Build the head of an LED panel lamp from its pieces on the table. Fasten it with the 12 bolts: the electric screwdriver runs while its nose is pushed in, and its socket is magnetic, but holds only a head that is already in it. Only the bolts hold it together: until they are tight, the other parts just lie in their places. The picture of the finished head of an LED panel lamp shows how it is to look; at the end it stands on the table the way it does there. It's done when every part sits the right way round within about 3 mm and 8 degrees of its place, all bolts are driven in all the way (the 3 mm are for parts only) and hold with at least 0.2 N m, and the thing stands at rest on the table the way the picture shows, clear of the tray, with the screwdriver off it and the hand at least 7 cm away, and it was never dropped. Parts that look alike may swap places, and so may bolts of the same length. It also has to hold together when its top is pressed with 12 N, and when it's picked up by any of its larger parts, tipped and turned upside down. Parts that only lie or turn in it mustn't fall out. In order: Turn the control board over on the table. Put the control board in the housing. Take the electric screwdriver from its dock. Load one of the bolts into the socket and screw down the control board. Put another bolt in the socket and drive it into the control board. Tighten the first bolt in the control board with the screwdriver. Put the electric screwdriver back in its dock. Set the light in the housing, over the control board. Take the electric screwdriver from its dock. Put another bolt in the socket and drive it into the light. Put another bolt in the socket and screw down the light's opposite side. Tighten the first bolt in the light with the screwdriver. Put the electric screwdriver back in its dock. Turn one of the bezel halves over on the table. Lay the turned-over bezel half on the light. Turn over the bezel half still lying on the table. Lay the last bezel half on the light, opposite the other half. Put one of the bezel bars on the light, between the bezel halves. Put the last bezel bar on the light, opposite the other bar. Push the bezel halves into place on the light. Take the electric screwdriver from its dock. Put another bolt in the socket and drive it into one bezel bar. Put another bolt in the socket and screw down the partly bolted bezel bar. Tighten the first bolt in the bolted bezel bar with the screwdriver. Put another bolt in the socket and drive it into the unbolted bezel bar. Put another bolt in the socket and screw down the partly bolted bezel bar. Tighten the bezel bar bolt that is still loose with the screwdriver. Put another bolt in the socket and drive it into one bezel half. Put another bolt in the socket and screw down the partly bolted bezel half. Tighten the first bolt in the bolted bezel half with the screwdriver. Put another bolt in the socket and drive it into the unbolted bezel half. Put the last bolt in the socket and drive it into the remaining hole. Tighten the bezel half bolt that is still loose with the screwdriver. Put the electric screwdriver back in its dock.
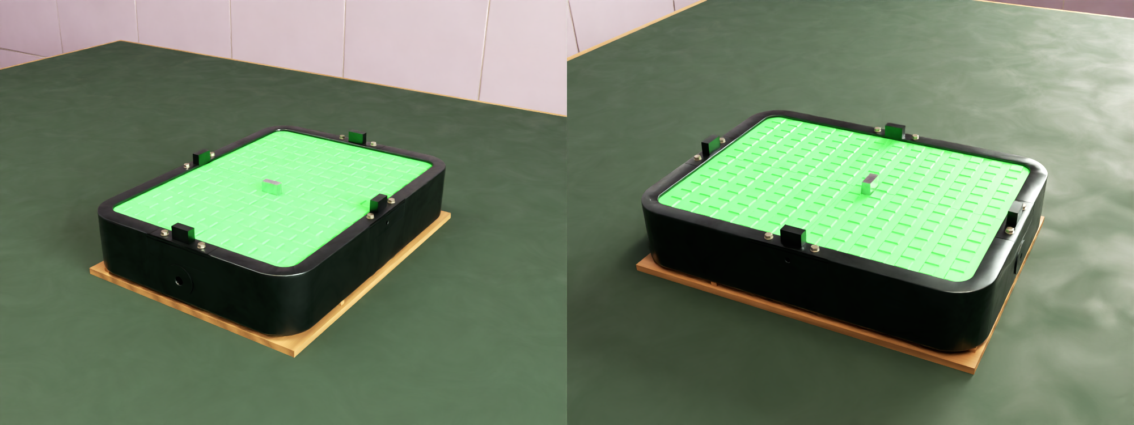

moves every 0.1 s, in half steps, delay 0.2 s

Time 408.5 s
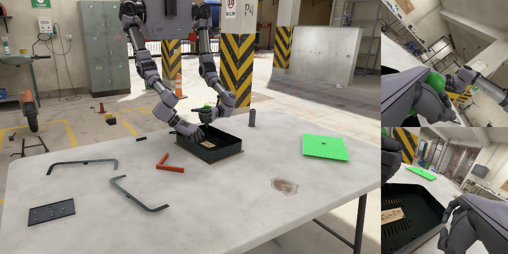C522 R499640551528595513591478464001t516535608i522558609m505544574r489540566l473538559e435563618 L498614591401496486486507599002t516479627i519467615m505457577r489461575l474464572e517577685

hold
hold
hold
hold
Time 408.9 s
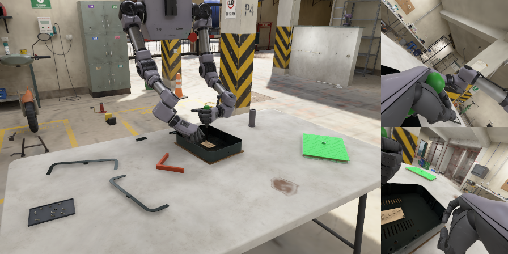C522 R499640551528595513591478464001t516535608i522558609m505544574r489540566l473538559e435563618 L498614590401496486486507599003t516480627i519467615m505457577r489461575l474464572e517577685

L501504502
hold
hold
hold
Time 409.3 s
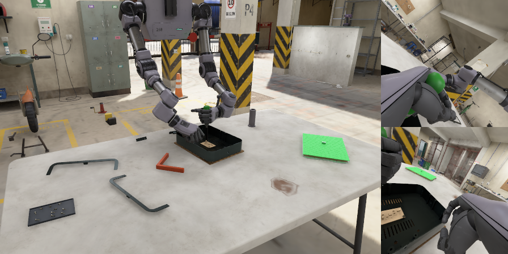C522 R499640551528595513591478464001t516535608i522558609m505544574r489540566l473538559e435563617 L498614590401496486486507599003t516480627i519467615m505457577r489461575l474464572e517577685

L501504502t499497500
hold
hold
L502506500
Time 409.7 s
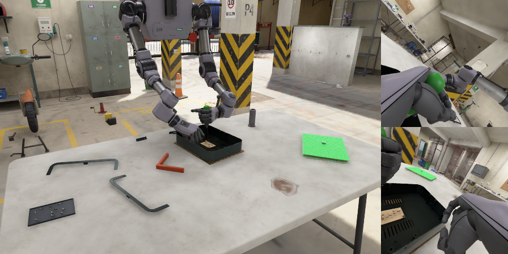C522 R499640551528595513591478464001t516535608i522558609m505544574r489540566l473538559e435563617 L498614591401496486486507599003t515480627i519467615m505457577r489461575l474464572e517577685

hold
hold
hold
hold
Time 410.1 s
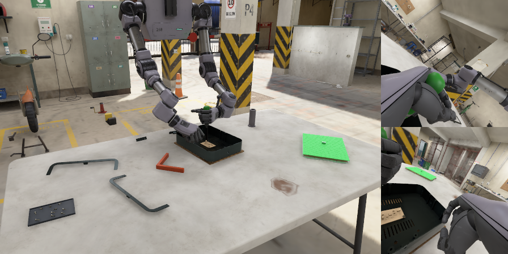C522 R499640551528595513591478464001t516535608i522558609m505544574r489540566l473538559e435563618 L498615590401496486486507599003t515480627i519467615m505457577r489461575l474464572e518577684

hold
hold
L500504502
hold
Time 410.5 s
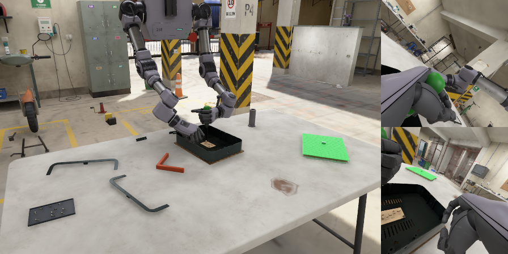C522 R499640551528595513591478464001t516535608i522558609m505544574r489540566l473538559e435563618 L498615590401496486485507599003t515480627i519467615m505457577r489461575l474464572e517577685

hold
hold
hold
hold
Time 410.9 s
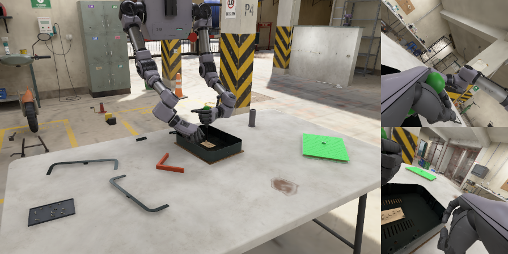C522 R499640551528595513591478464001t516535608i522558609m505544574r489540566l473538559e435563617 L497615590401496486486507599003t515480627i519467615m505457577r489461575l474464572e517577685

Li500502498
hold
Li500502499
Li500501500
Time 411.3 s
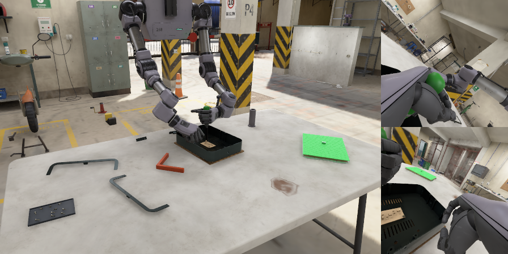C522 R499640551528595513591478464001t516535608i522558609m505544574r489540566l473538559e435563618 L497615590401496486486507599003t515480627i519467614m505457577r489461575l474464572e517577685

hold
Li500502499
L501504502t500497500
R500498500 L501502502
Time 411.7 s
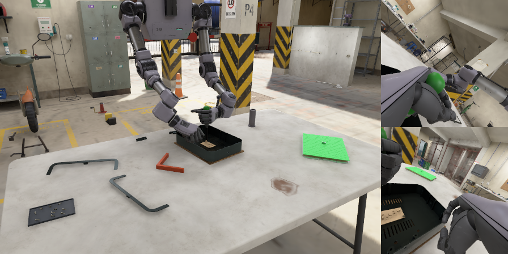C522 R499640551528595513591478464001t516535608i522558609m505544574r489540566l473538559e435563618 L497615590401496486486507599003t515480627i519467615m505457577r489461575l474464572e517577685

R500488500e500488500 L501492502e506486493
R500476502e500474500 L501478502e506470491
R502468500e500466498 L502470500e506462491
R502478500e500474498 L502474499t500496500e503474497
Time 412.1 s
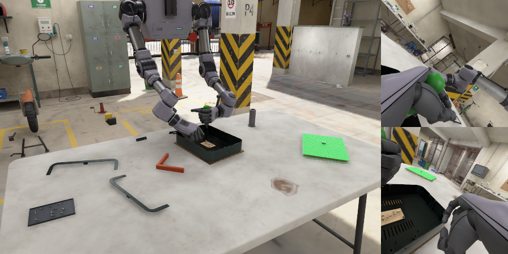C522 R499637551528595513591478464001t516535608i522558609m505544574r489540566l473538559e435561618 L497613591401495486486507599004t515480627i519467615m505457577r489461575l474464572e518574684

R500490500
hold
hold
hold
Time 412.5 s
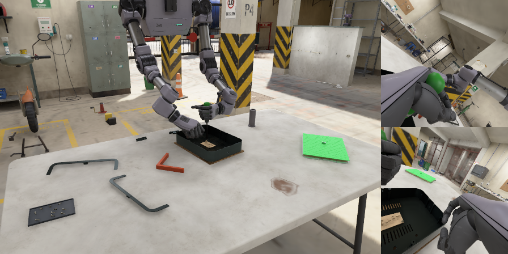C522 R499634551528595513591478464001t516535608i522558609m505544574r489540566l473538559e435557618 L498610591401495487486507599004t515481627i519467615m505457577r489461575l474464572e518571684

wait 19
Li500503498
Lt501496500
hold
Li500502499
B502499500
Lt500496500 B512496501
B526491502
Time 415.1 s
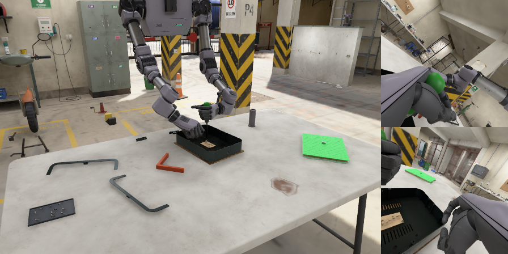C522 R499634551528595513591478464001t516535608i522558609m505544574r489540566l473538559e435557617 L498610591401495487486507599004t516481627i519467615m505457577r489461575l474464572e518571684

B537487502
B539486502
B532488502
B518493501
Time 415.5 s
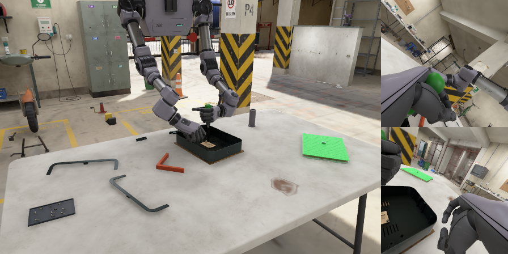C522 R501634536528595513591478464001t516535608i522558609m505544574r489540566l473538559e437557603 L500609576401495486486508599004t516481627i519467615m505457577r489461575l474464572e519571670

hold
hold
hold
hold
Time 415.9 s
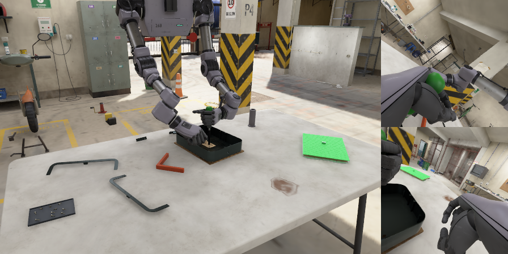C522 R501634533528595513591479464001t516535608i522558609m505544574r489540566l473538559e437557598 L500610572401495486486507599004t516481627i519467615m505457577r489461575l474464572e520571665

Li500503498
hold
hold
hold
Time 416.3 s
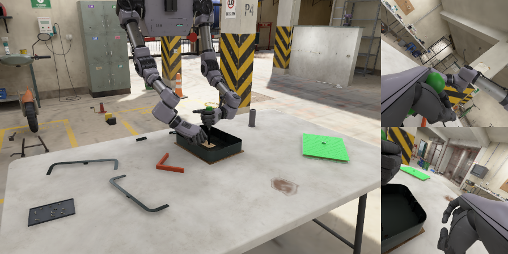C522 R501634533528595513591478464001t516535608i522558609m505544574r489540566l473538559e437557598 L500610572401495486486507599004t516481627i519467615m505457577r489461575l474464572e520571665

Li500502499
hold
hold
Li500503498
hold
hold
Li500502498
hold
hold
Li500501500
hold
hold
Li500503498
hold
hold
Li500502499
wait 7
Lt499496500
hold
hold
Lt500495500
hold
hold
hold
Lt501496500
hold
hold
hold
hold
hold
B500499501
B501498503
B501498504
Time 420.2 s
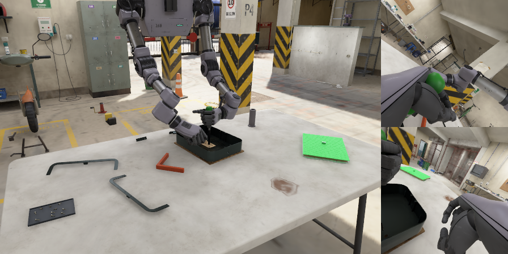C522 R502634532528595513591478464001t516535608i522558609m505544574r489540566l473538559e437557598 L500610572401495486485507599004t516481627i519467615m505457577r489461575l474464572e520571665

hold
hold
hold
hold
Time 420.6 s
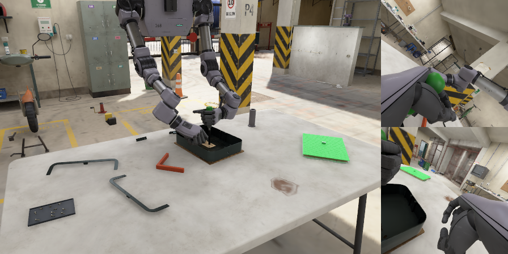C522 R502634532528595513591478465001t516535608i522558609m505544574r489540566l473538559e437557598 L500610572401495485485507599004t516481627i519467615m505457577r489461575l474464572e519571665

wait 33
Li500503498
hold
hold
hold
Li500502499
hold
hold
Li500503498 B500501499
B500502496
B500503495
hold
hold
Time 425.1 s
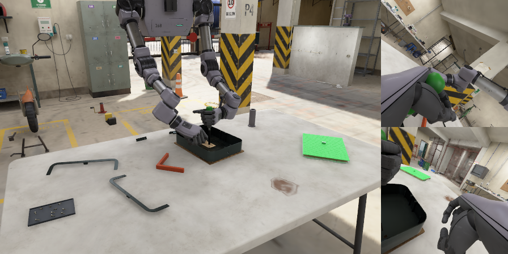C522 R502634532528595513591478464001t516535608i522558609m505544574r489540566l473538559e437557598 L500610572401495486485507599004t516481627i519467615m505457577r489461575l474464572e520571665

hold
hold
hold
hold
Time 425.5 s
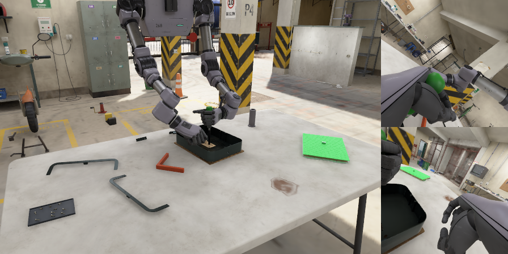C522 R502634532528595513591478464001t516535608i522558609m505544574r489540566l473538559e437557598 L500610572401495486486507599004t515481627i519467615m505457577r489461575l474464572e520571665

hold
hold
hold
hold
hold
hold
hold
Li500502499
hold
Li500502498
Li500503498
hold
Lt500495500i500501499
Li500502499
hold
hold
hold
hold
Li500503498
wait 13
R500508500e500508500 L500506500i500502499e500508500
R500518500e500518500 L500516500e500518500
R500520500e500522500 L500520500e500522500
R500510498 L500512500i500503498
hold
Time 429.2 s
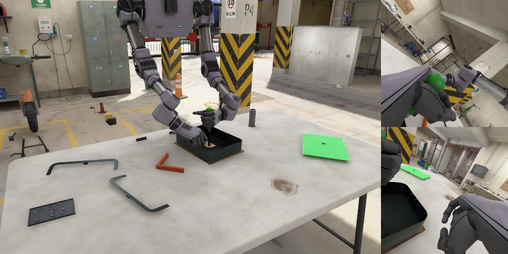C522 R502637532528595513591478464001t516535608i522558609m505544574r489540566l473538559e437560598 L500612572401495486486507599004t515481627i519467616m505457577r489461575l474464572e520573665

hold
hold
hold
R500500500
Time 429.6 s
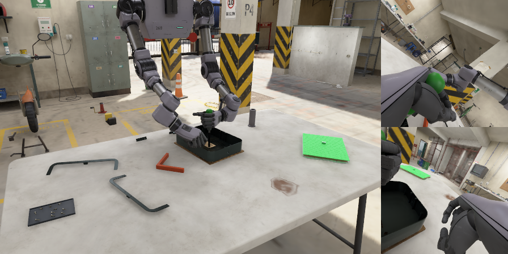C522 R502637532528595513591478464001t516535608i522558609m505544574r489540566l473538559e437560598 L500613572401495486486507599004t515481627i519467615m505457577r489461575l474464572e520574665

hold
hold
hold
hold
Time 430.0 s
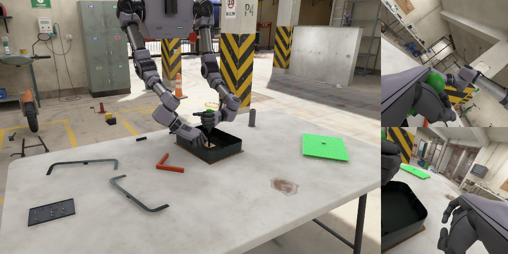C522 R502637532528595513591478464001t516535608i522558609m505544574r489540566l473538559e437560598 L500613572401495486486507599004t515481627i519467615m505457577r489461575l474464572e520574665

hold
hold
hold
hold
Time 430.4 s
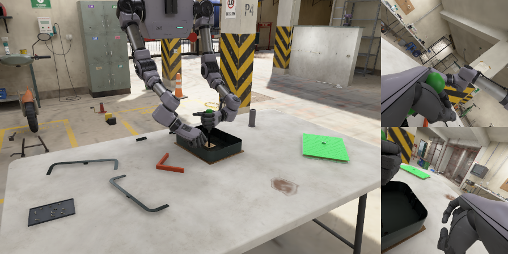C522 R502637532528595513591478464001t516535608i522558609m505544574r489540566l473538559e437560598 L500613572401495486486507599004t515481627i519467615m505457577r489461575l474464572e520574665

hold
hold
hold
hold
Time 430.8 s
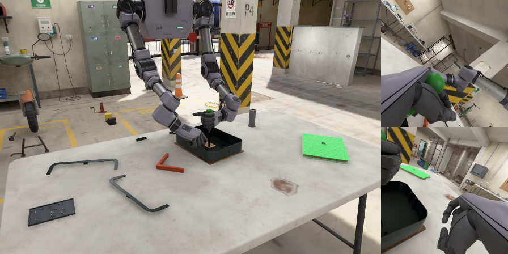C522 R502637532528595513591478464001t516535608i522558609m505544574r489540566l473538559e437560598 L500613572401495486486507599004t515481627i519467615m505457577r489461575l474464572e520574665

L500502498
L500506498
L500508500
hold
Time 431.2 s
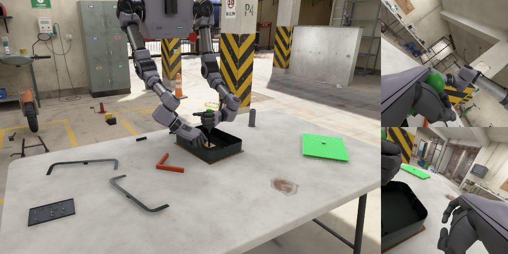C522 R502637532528595513591478464001t516535608i522558609m505544574r489540566l473538559e437560598 L500613572401495486486507599004t515481627i519467615m505457577r489461575l474464572e520573664

hold
L501504502
L502504500
hold
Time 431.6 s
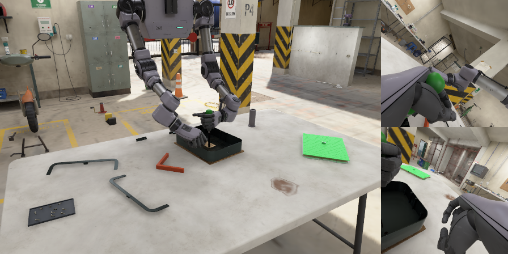C522 R502637532528595513591478464001t516535608i522558609m505544574r489540566l473538559e437560598 L500614572401496486486507599004t515481627i519467615m505457577r489461575l474464572e520573664

hold
L501504502
L501506502
hold
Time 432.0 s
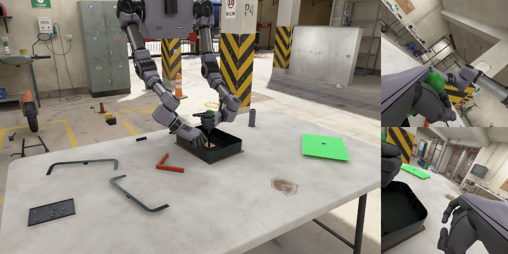C522 R502637532528595513591478464001t516535608i522558609m505544574r489540566l473538559e437560598 L500614572401496486486507599004t515481627i519467615m505457577r489461575l474464572e520573664

hold
hold
hold
hold
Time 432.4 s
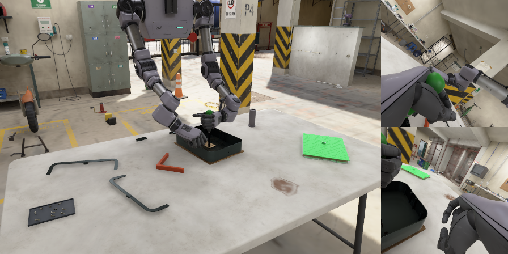C522 R502637532528595513591478464001t516535608i522558609m505544574r489540566l473538559e437560598 L500614572401496486486507599004t515481627i519467615m505457577r489461575l474464572e520573664

hold
L501506502
hold
hold
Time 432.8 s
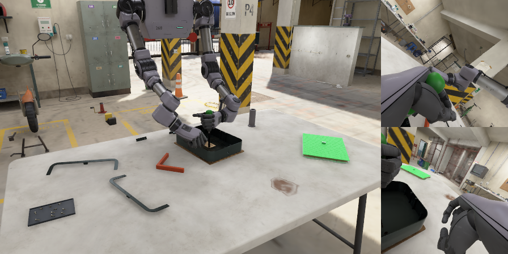C522 R502637532528595513591478464001t516535608i522558609m505544574r489540566l473538559e437560598 L500614572401496486486507599004t515481627i519467615m505457577r489461575l474464572e521573664

hold
hold
hold
hold
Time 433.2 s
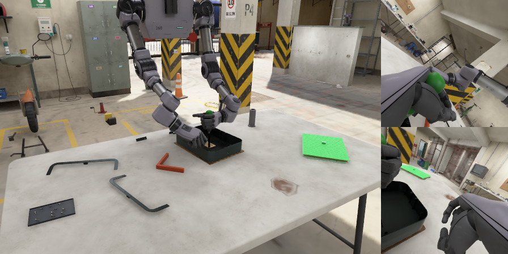C522 R502637532528595513591478464001t516535608i522558609m505544574r489540566l473538559e437560598 L500615572401496486485507599004t516481627i519467615m505457577r489461575l474464572e521573664

L501506502
hold
hold
hold
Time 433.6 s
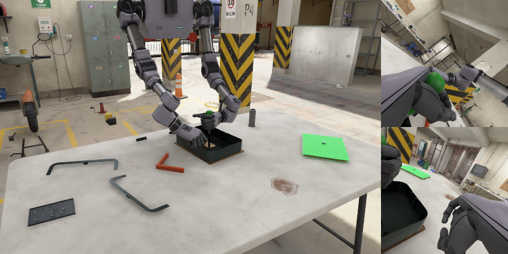C522 R502637532528595513591478464001t516535608i522558609m505544574r489540566l473538559e437560598 L500615572401496485485507599004t516481627i519467615m505457577r489461575l474464572e521573664

hold
hold
hold
hold
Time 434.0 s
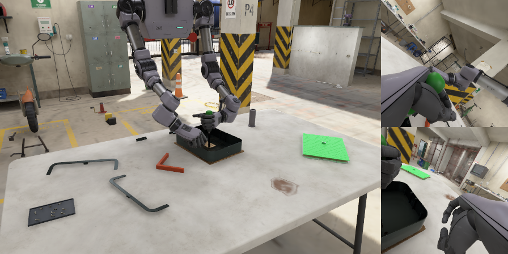C522 R502637532528595513591478464001t516535608i522558609m505544574r489540566l473538559e437560598 L500615572401496486485507599004t516481627i519467615m505457577r489461575l474464572e521573664

hold
hold
hold
Lt500496500
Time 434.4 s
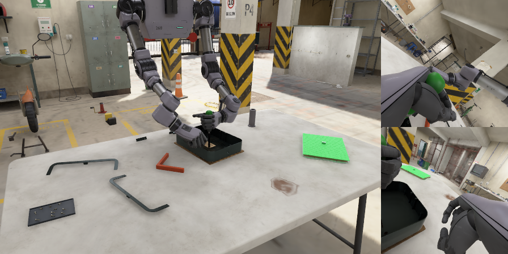C522 R502637532528595513591478464001t516535608i522558609m505544574r489540566l473538559e437560598 L500615572401496486485507599004t516481627i519467615m505457577r489461575l474464572e521573663

hold
Li500502499
hold
hold
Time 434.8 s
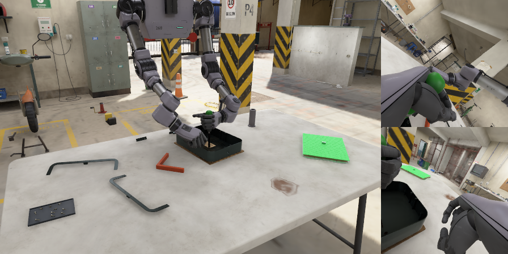C522 R502637532528595513591478464001t516535608i522558609m505544574r489540566l473538559e437560598 L500615572401496486485507599004t516481627i519467615m505457577r489461575l474464572e521573663

L501506502i500503498
hold
L501504502
hold
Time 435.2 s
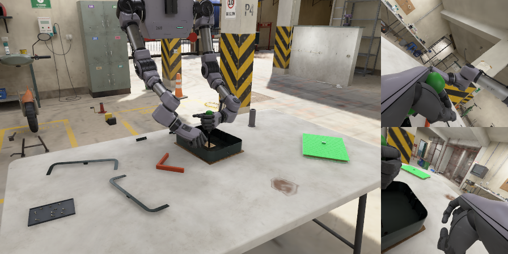C522 R502637532528595513591478464001t516535608i522558609m505544574r489540566l473538559e437560598 L500615571401496486485507599004t516481627i519467615m505457577r489461575l474464572e521573663

hold
hold
R500492500e500496502 L501498502e506492493
R500480500e500482502 L501484502e506478493
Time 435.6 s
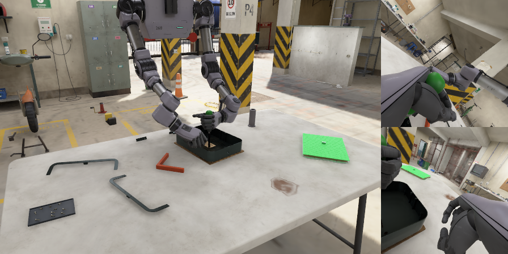C522 R502637532528595513591478464001t516535608i522558609m505544574r489540566l473538559e437560598 L500615571401496486485507599004t516481627i519467615m505457577r489461575l474464572e521573663

R500470500e500470500 L501472502e506466493
R502472500e500470500 L502470500i500502499e506468493
R500484500 L500482500
hold
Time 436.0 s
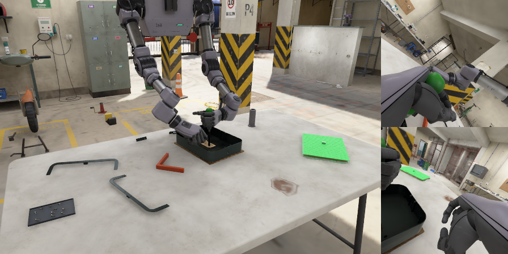C522 R502632532528595513591478464001t516535608i522558609m505544574r489540566l473538559e437555598 L500610572401495486486507599004t515481627i519467615m505457577r489461575l474464572e521568663

Li500503498
hold
hold
Li500502498
